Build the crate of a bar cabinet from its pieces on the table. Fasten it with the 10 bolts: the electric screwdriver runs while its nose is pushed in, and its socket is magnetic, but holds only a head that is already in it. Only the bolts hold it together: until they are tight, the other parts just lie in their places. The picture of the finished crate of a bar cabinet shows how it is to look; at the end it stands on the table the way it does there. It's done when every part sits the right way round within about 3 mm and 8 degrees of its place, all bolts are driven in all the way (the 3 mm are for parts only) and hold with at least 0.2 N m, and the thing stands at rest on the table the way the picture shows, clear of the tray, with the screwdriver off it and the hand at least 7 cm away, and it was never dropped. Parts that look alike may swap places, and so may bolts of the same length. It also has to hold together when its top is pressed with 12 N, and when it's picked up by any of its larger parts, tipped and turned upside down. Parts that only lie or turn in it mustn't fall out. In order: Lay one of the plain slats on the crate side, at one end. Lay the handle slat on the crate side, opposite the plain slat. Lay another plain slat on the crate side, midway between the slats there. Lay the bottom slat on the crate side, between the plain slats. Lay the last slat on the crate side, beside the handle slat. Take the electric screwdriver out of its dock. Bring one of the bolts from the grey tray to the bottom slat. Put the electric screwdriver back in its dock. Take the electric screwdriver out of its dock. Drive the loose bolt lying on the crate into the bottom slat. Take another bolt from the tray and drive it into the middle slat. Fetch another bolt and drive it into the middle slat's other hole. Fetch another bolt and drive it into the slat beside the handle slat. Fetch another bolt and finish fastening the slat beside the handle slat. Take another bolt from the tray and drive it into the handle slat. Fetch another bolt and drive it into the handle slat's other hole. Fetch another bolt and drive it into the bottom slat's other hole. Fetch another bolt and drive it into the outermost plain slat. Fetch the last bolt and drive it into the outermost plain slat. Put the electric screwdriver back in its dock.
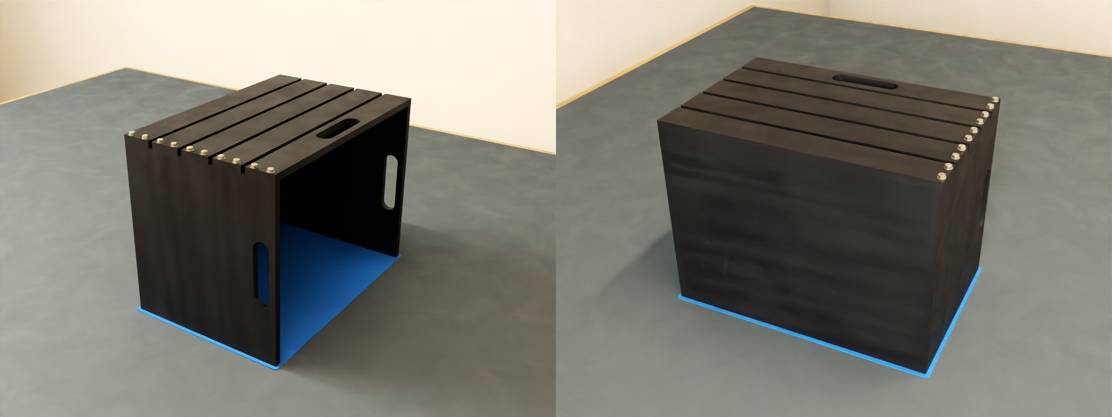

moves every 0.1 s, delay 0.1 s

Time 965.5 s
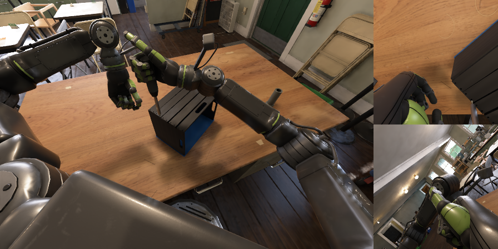C553 R463549328417490445447487583000t564595580i522535563m505532557r488529554l472542569e574581291 L459591335552557437554420473002t518465607i518440608m506456574r490460566l479461560e391551309

R501497499
R501496499
R500496499
hold
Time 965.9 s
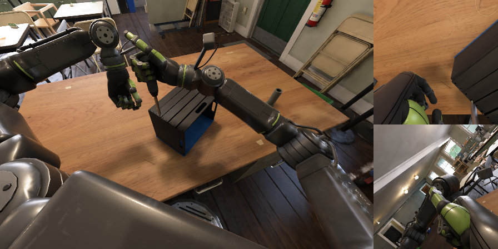C554 R463548328417490445447487584000t564595580i522535563m505532557r488529554l472542569e574581291 L459591335552557437554420473002t518465607i518440608m506456574r490460566l479461560e391551308

hold
R500499499e499496502
hold
R500500500
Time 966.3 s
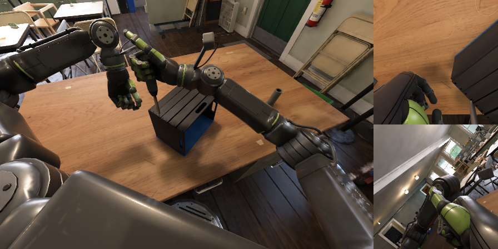C554 R463548328417489445447487584000t564595580i522535563m505532557r488529554l472542569e573580291 L459591335552557437554420473002t518465607i518440608m506456574r490460566l479461560e391551308

R500500499
R501501498e500497501
R501501498
hold
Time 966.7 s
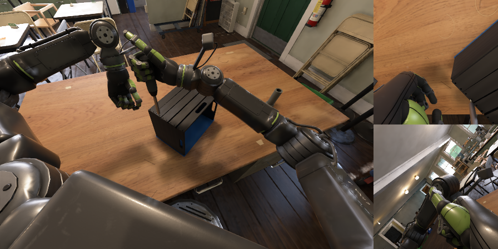C554 R462549329417489445447487583000t564595580i522535563m505532557r488529554l472542569e573580291 L459591335552557437554420473002t518465607i518440608m506456574r490460566l479461560e391551308

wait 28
R501500499
R501499499
R501498499
R501497499
R501496498
R502496498
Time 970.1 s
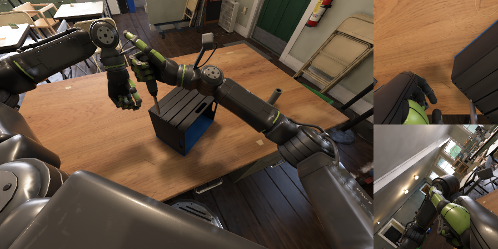C554 R462549329417490445447487584000t564595580i522535563m505532557r488529554l472542570e574579291 L459591335552557437554420473002t518465607i518440608m506456574r490460566l479461560e391551308

hold
hold
R500499499
R500500499
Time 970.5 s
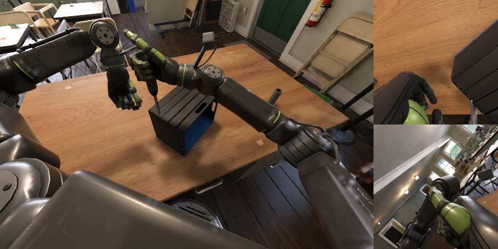C554 R463548329417489445447487584000t564595580i522535563m505532557r488529554l472542570e574579291 L459591335552557437554420473002t518465607i518440608m506456574r490460566l479461560e390551308

R501501498
hold
R501500498
hold
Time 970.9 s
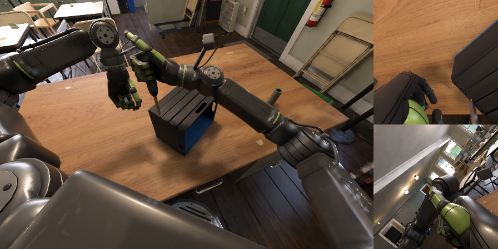C554 R463549329417489445447487583000t564595580i522535563m505532557r488529554l472542570e574580291 L459591335552557437554420473002t518465607i518440608m506456574r490460566l479461560e390551308

hold
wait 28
R501499498
R500501498
R500502499
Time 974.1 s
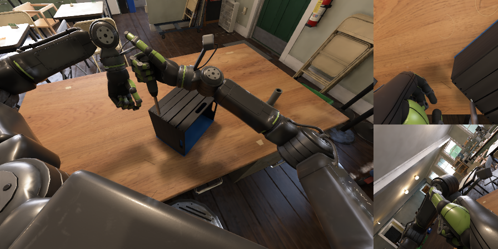C554 R463549329417489445447487584000t564595580i522535563m505532557r488529554l472542570e574580291 L459591335552557437554420473002t518465607i518440608m506456574r490460566l479461560e391551308

R501501499
R501501499
R501501499
hold
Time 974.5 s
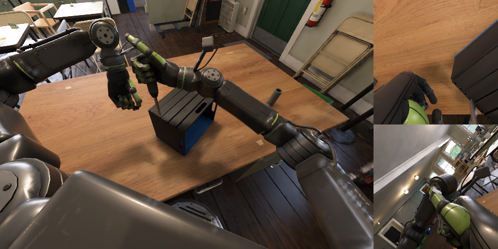C554 R463550329417489445447487584000t564595580i522535563m505532557r488529554l472542570e573581290 L459591335552557437554420473002t518465607i518440608m506456574r490460566l479461560e390551308

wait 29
R501500498
R501501498500500500500
R501503498
R502505499499500501500
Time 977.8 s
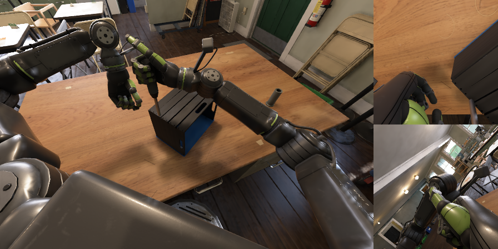C553 R463551329417489445447487584000t564595580i522535563m505532557r488529554l472542570e573581290 L459591335552557437554420473002t518465607i518440608m506456574r490460566l479461560e390551308

R502505499
hold
hold
hold
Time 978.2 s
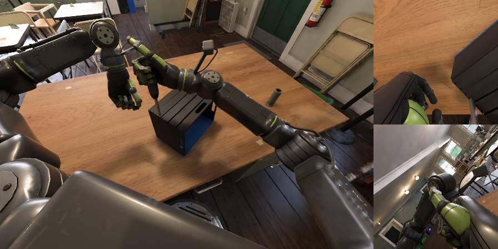C553 R463552329417489445447486584000t564595580i522535563m505532557r488529554l472542570e573582290 L459591335552557437554420473002t518465607i518440608m506456574r490460566l479461560e390551309

hold
hold
hold
hold
